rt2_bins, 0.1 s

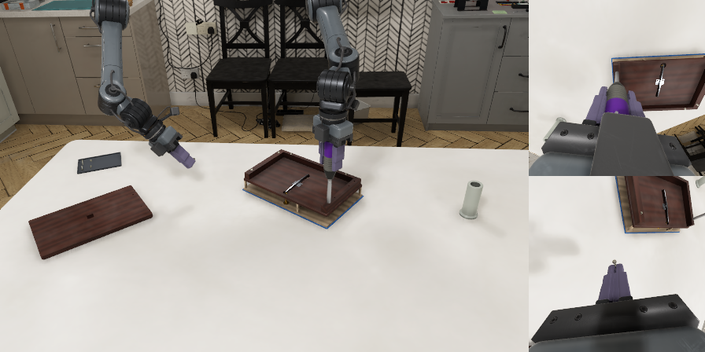R 258 -181 113, 15 60 -78, 68 52 52, 2. L 501 178 195, -1 0 -100, -91 -41 1, 35. Base. Camera 1465 -169 812, -83 15 -54, 20 98 -5

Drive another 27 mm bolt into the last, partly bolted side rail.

0 142 140 131 139 133 120 255 128 128 128 128 128 128 187 128 128 128
